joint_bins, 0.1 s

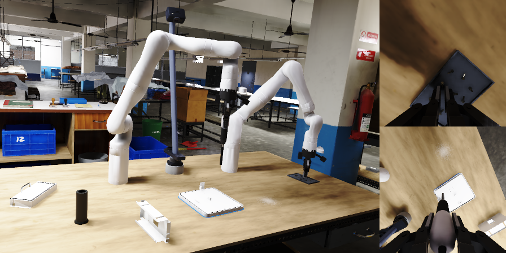R joints 34 27 -30 68 13 88 -2, 359 52 344, 0 0 -100, 87 -50 0, 34. L joints -49 40 12 109 -15 32 25, 299 690 31, 0 0 -100, 71 -70 0, 7. Camera 1456 -725 551, -86 47 -18, 47 88 8

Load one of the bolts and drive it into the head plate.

128 128 128 128 128 128 128 0 128 128 128 128 128 128 128 25
